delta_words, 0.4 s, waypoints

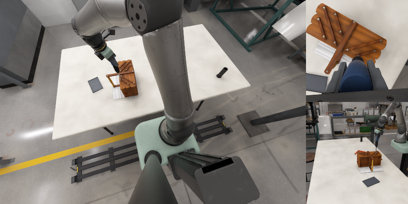R -232 461 463, 16 97 17, 73 0 -69, 34. Base. Camera 799, 0 91 40, 100 0 0

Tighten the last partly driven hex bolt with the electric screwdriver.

R down 5 close 10 B500500500
